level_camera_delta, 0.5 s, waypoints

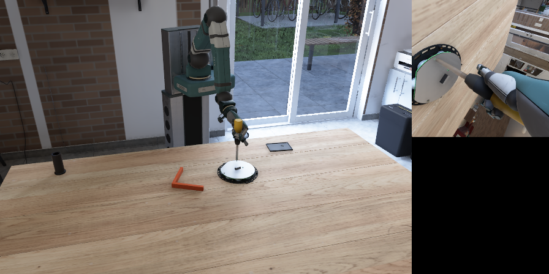R 113 662 1282, -34 44 -83, 94 17 -29, 0, tips 64 97 79, 22 32 73, 5 30 70. Base. Camera 803, 0 45 90, 100 1 0

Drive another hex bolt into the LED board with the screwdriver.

R501500501501500500500t501499501i500501492m501506490
